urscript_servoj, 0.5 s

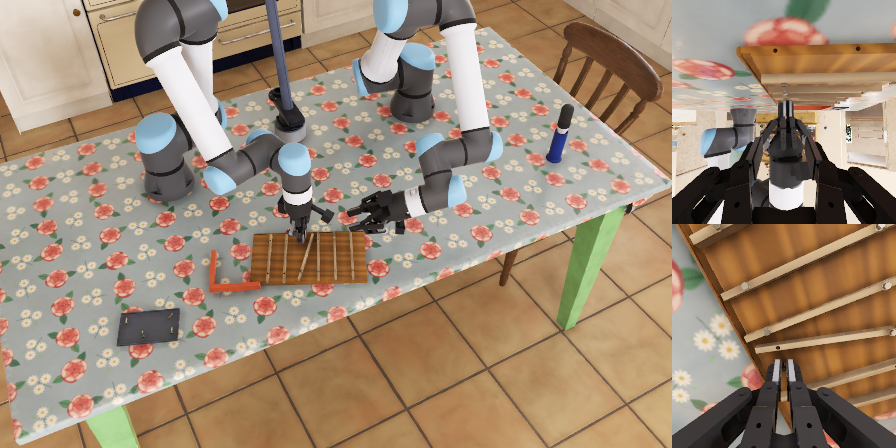R joints 18 13 126 139 90 153, 452 -153 799, 0 0 -100, 70 -71 0, 6. L joints 10 32 105 104 26 54, 512 -17 853, -39 -84 -37, 90 -43 1, 48. Camera 1603 -565 2151, -62 28 -73, 42 91 -1
servoj([0.3109, 0.2332, 2.1954, 2.4270, 1.5694, 2.6726]) # right
rq_move(238) # right
servoj([0.1790, 0.5644, 1.8258, 1.8237, 0.4616, 0.9502]) # left
rq_move(112) # left

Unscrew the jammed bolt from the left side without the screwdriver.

servoj([0.3109, 0.2313, 2.2010, 2.4384, 1.5699, 2.4546]) # right
rq_move(255) # right
servoj([0.1790, 0.5648, 1.8248, 1.8206, 0.4614, 0.9478]) # left
